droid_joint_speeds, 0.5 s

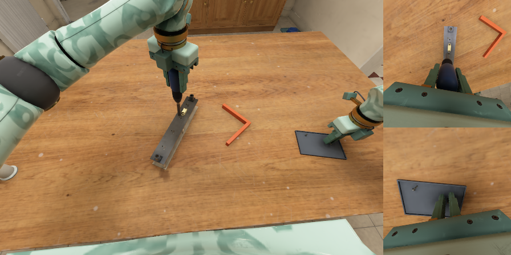R joints 94 85 -109 98 -115 75 -13, 399 -516 15, 0 0 -100, 11 -99 0, 11. L joints 91 8 -68 82 129 -139 86, 520 7 201, 0 0 -100, -61 -79 0, 37. Torso joints 254. Base. Camera 172 -6 515, 54 -5 -84, -8 -100 0

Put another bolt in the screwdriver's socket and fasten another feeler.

[0.00, 0.00, 0.00, 0.00, 0.00, 0.00, 0.00, 0.96, 0.00, 0.00, 0.00, 0.00, 0.00, 0.00, 0.00, 0.76, 0.000, 0.000, 0.000, 0.000]
